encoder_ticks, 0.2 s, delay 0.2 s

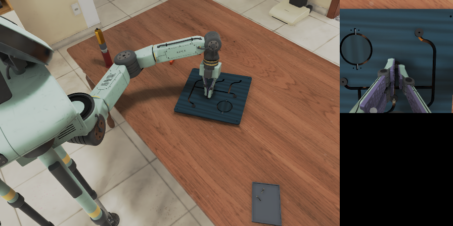R joints -42 85 81 77 -95 -103 110, 783 12 49, -19 -11 -98, -55 84 1, 6. Torso joints 610. Base. Camera 178 -699 1014, 31 57 -76, 80 -58 -11
1571,3018,2968,2929,965,876,3298,6,610,0,0,2048

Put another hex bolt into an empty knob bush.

1571,3014,2970,2930,969,878,3298,0,610,0,0,2048
